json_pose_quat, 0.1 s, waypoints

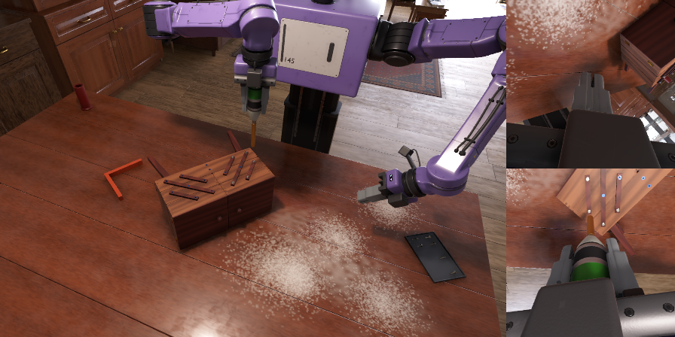R 427 -60 350, 0 0 -100, 26 -97 0, 37. L 429 261 155, -7 -68 -73, 31 -71 63, 2. Base. Camera 1066 182 785, -68 -25 -69, -38 93 3
{"right": {"position": [0.427, -0.060, 0.350], "rotation": [0.002, 0.991, 0.132, 0.000], "gripper": 0.037}, "left": {"position": [0.429, 0.261, 0.155], "rotation": [0.357, 0.920, 0.136, -0.089], "gripper": 0.002}, "base": [0.000, 0.000, 0.000]}

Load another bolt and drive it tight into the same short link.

{"right": {"position": [0.426, -0.034, 0.365], "rotation": [0.001, 0.992, 0.130, 0.001], "gripper": 0.027}, "left": {"position": [0.427, 0.212, 0.176], "rotation": [0.410, 0.858, 0.257, -0.171], "gripper": 0.000}, "base": [0.000, 0.000, -0.001]}
